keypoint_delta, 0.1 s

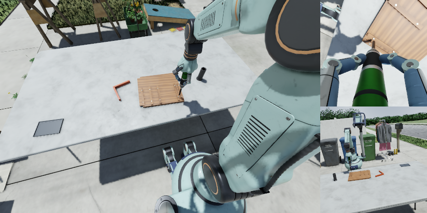R 131 460 414, 0 100 -1, -23 0 97, 27, tips 0 -23 146, 17 10 146, -19 11 146. Base. Head -14 62. Camera 650, 0 88 47, 100 0 0

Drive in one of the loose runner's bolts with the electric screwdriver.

R497505498495501512501501484t499530484i470480476m532477474 B500500500 E499499
